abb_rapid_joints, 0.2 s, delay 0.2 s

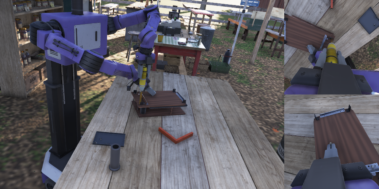R joints 77 -4 68 85 -140 -54 95, 465 220 92, 53 52 -67, 70 -72 0, 2. L joints 116 28 66 103 -44 -89 64, 470 67 257, 1 -1 -100, -48 -88 0, 34. Torso joints 781. Base. Camera 1014 -883 685, -44 78 -45, 84 53 10
T_ROB_R: MoveAbsJ [76.9,-4.2,67.8,84.9,-140.2,-53.7,94.7], vmax, fine, tool0;
T_ROB_R: g_MoveTo 1.5;
T_ROB_L: MoveAbsJ [115.7,27.9,66.0,102.5,-43.8,-88.5,64.3], vmax, fine, tool0;
T_ROB_L: g_MoveTo 33.7;
Set_torso [780.9];
Set_base [0.0,0.0,0.0];

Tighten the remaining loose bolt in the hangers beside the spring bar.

T_ROB_R: MoveAbsJ [76.9,-4.3,67.7,84.7,-139.8,-53.6,94.5], vmax, fine, tool0;
T_ROB_R: g_MoveTo 0.0;
T_ROB_L: MoveAbsJ [116.6,27.6,66.1,102.1,-42.2,-89.5,64.3], vmax, fine, tool0;
T_ROB_L: g_MoveTo 0.4;
